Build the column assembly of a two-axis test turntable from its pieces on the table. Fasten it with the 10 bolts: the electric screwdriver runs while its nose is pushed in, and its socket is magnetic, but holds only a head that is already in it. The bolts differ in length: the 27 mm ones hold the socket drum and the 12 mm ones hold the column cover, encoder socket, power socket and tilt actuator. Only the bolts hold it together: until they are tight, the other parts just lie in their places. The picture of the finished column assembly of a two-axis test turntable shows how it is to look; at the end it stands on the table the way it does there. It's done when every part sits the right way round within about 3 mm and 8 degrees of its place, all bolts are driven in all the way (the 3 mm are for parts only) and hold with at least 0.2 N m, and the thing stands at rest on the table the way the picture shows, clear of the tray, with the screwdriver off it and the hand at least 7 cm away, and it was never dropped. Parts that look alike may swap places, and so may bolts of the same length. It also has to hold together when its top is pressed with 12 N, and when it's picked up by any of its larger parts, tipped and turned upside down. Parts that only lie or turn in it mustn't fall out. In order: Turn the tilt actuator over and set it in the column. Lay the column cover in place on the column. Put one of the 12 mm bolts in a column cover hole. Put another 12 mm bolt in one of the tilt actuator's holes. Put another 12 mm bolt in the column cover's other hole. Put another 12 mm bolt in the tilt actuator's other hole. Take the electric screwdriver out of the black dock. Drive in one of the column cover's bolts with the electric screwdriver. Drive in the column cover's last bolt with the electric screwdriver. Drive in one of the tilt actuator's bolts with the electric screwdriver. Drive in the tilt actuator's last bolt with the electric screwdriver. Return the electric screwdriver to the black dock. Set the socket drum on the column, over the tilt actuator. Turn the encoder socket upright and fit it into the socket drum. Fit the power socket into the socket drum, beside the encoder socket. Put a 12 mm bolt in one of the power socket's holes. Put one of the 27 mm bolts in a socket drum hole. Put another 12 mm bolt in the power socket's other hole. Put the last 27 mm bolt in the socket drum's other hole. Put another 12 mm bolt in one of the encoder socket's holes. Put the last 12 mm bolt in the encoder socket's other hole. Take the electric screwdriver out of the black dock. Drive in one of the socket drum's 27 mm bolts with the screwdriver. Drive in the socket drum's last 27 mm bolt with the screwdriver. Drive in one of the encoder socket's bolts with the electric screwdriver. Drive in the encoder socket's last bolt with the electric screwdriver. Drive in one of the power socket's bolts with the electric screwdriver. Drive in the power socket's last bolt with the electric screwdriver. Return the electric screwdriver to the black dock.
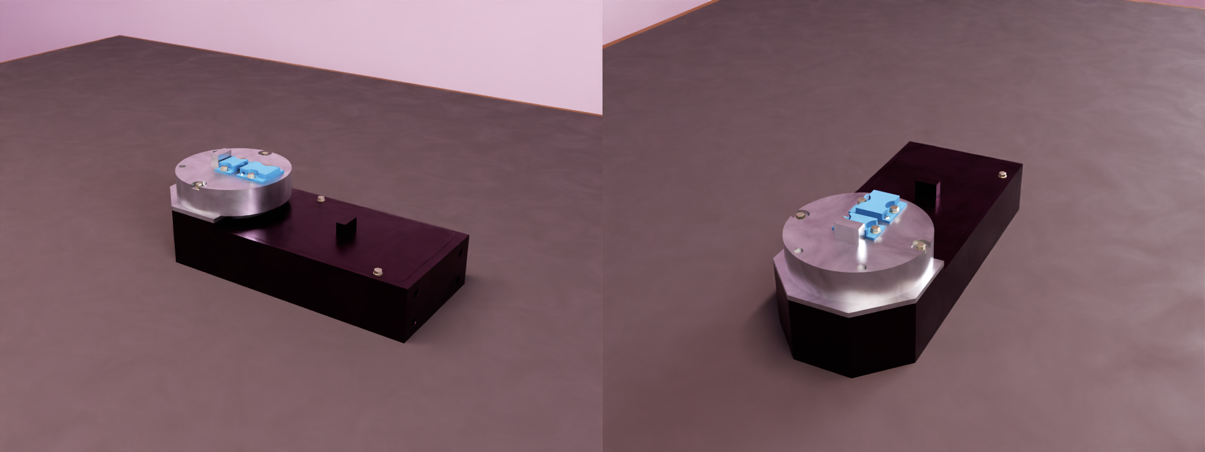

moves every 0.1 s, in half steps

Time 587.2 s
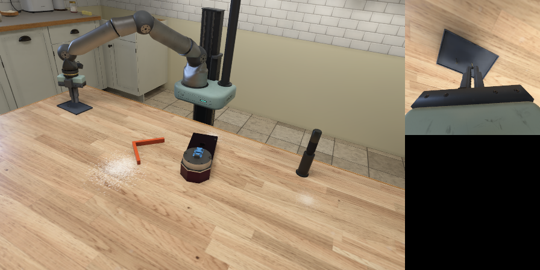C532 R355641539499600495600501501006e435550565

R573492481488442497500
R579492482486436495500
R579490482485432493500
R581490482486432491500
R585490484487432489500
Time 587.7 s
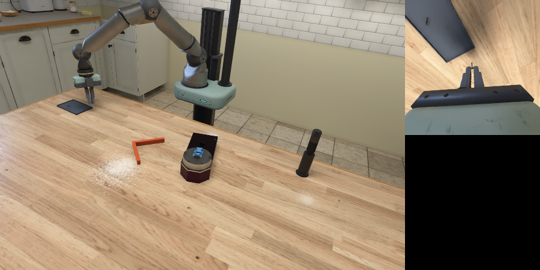C532 R379638535511598485580500561006e442535572

R587494486488432487500
R588496485489432486500
R588496488492432486500
R586492489494432485500
R584492486497432482500
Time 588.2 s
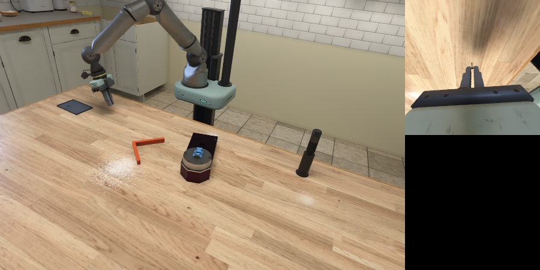C532 R404636532532594492525500597006e445530575

R581492482500432483500
R577492480500432483500
R572490477503432483500
R567490470505432484500
R565490467507432485500
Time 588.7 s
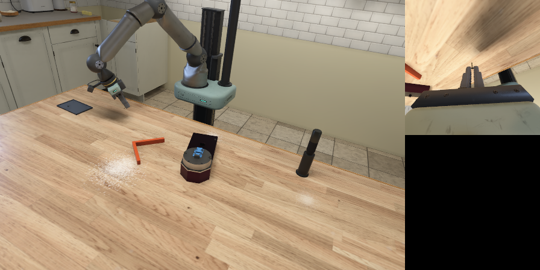C532 R424634526543588520459499591006e448533568

R561492468509432486500
R557494470509432486500
R557494470512432489500
R558492467513434491500
R557492466514432492500
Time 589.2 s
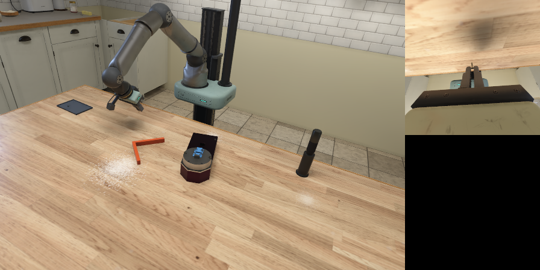C532 R439631517528579554411499546006e455540555

R555492467515432494500
R555490467516432498500
R553488464516432498500
R550488460517432500500
R552492459517432503500
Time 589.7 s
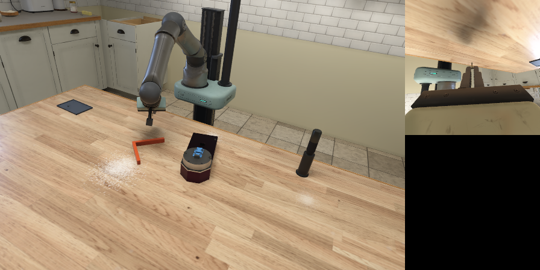C532 R454628506486569571402499481006e471546543

R554494458515432507500
R552492456513432508500
R550492450513432508500
R548492444513432511500
R545490437511432512500
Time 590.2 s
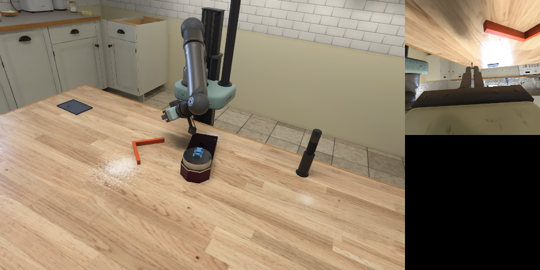C532 R468626491437557553435499424006e491548537

R543488431509430513500
R538488427506430515500
R536490424503432515500
R541492420503432515500
R547492418500430517500
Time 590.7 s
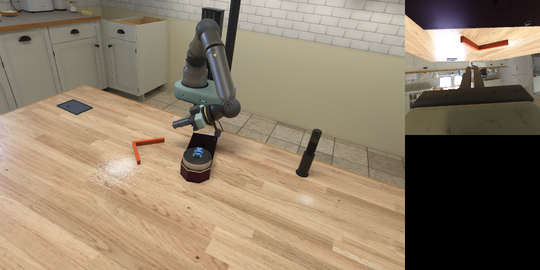C532 R481623470410543503496500400006e507548537

R551490420497430517500e529484513
R551488420496430515500
R551490420493430515500
R552488422492432513500
R555488420491432512500
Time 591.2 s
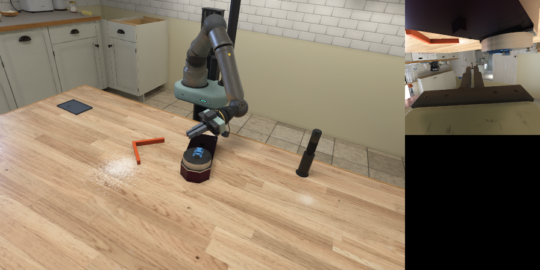C532 R496620448422528443559500419006e514544541

R556490421490432510500
R550494436490442507500e491496502
R536500451491454504500
R521510467494470502500
R508516484496484501500
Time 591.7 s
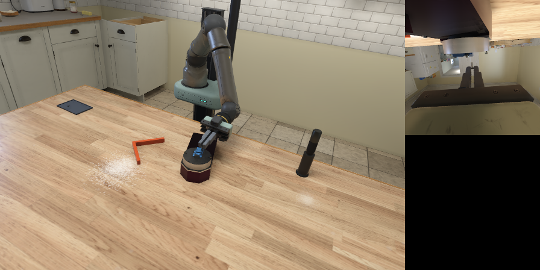C532 R507620435452519414587499451006e513544541

R498518494
R496518498500498500500
R496512498
R496506498
hold
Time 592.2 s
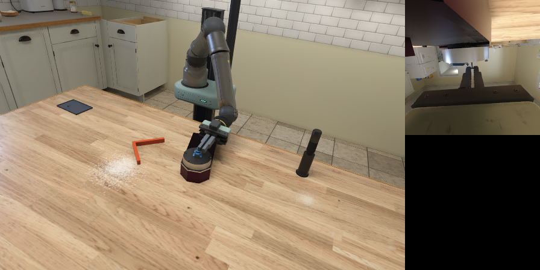C532 R507624434454518413588499453006e513546539

R499500498
hold
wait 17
R500502500
R502506499
R500508497
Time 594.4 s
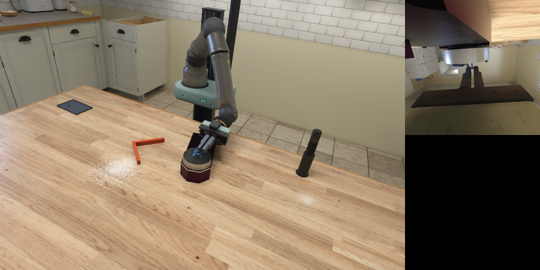C532 R507624434454518413588499453006e513547539

R499506498
R500504500
R501504502
R500502503
hold
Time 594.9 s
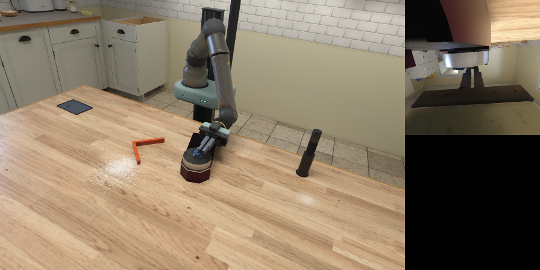C532 R507625434454518413588499453006e513548538

R496500501
R498502497
R498502494
R502502496
R504502499
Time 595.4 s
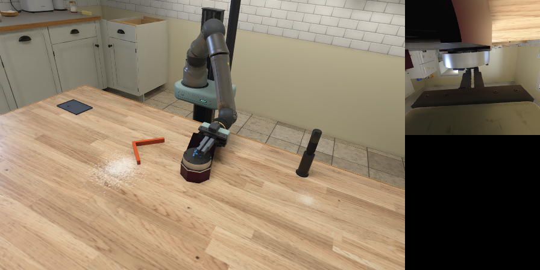C532 R506625433454518413588499453006e513548538

R506502501
hold
R501502502
R498502501
hold
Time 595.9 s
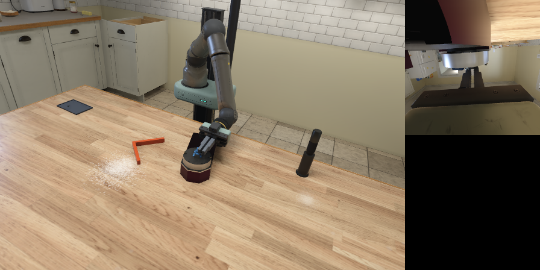C532 R507625433454518413588499453006e513548538

R497504500
hold
hold
hold
R500506500
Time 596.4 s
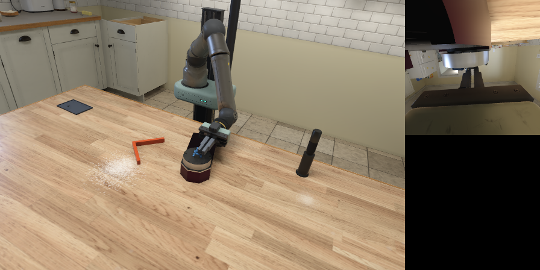C532 R507625433454518413588499453006e513548538

hold
R500508500
hold
hold
hold
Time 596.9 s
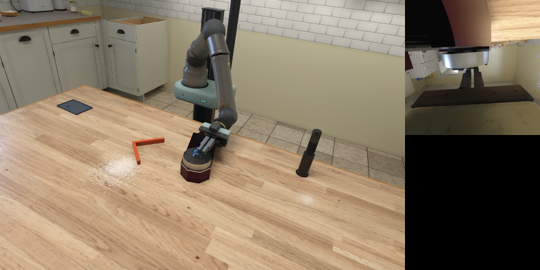C532 R507625433454517413588499453006e513548538

hold
hold
R500504500
R500500500
R497500500
R496500498
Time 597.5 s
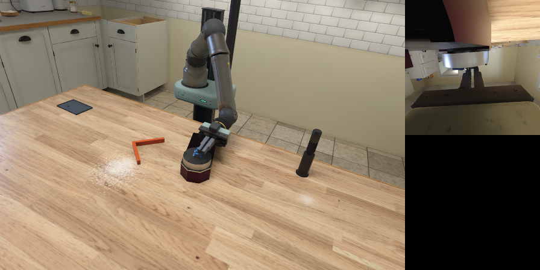C532 R506625433454518413588499453006e513548538

R498502497
R502502496
R504502499
R505502504
R504504505
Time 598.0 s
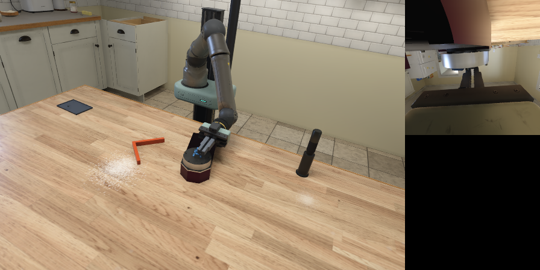C532 R507625433454518413588499453006e513548538

R499504506
hold
R496504501
R498500497
R499500496
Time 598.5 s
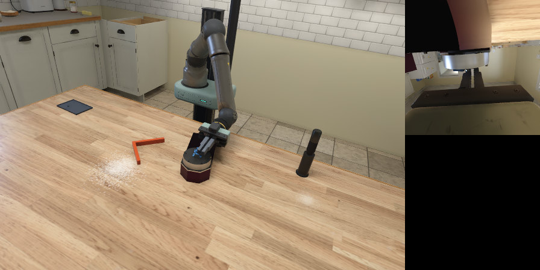C532 R506626433454519413588499453006e513548538

R502500496
R503500500
hold
R501502502
R500502503
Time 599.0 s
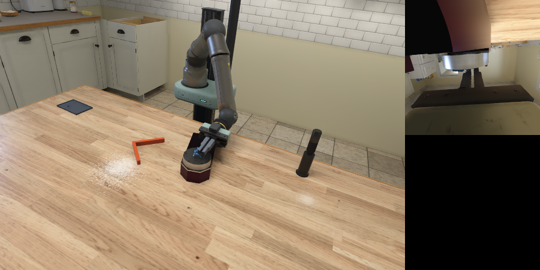C532 R507626433454518413588499453006e514548538

R498502501
hold
R499502498
hold
hold
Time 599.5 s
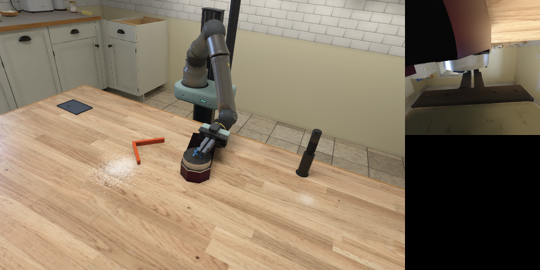C532 R507627433454518413588499453006e513549538

hold
hold
hold
R500500500500500500514
R500500500500500500505
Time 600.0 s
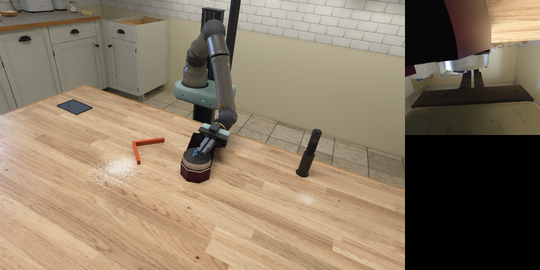C532 R506627433454518413588499453008e513549538

hold
hold
hold
hold
hold
hold
